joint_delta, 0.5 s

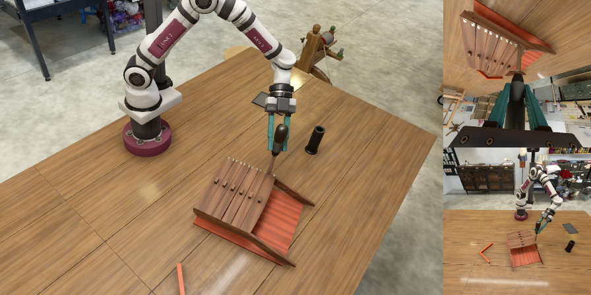R joints -38 32 99 -75 73 100, 439 123 202, 46 -55 -69, 77 64 0, 29. Camera 682 -484 829, -41 56 -72, 75 65 8

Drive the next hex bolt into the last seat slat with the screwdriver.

R502502503503492506471
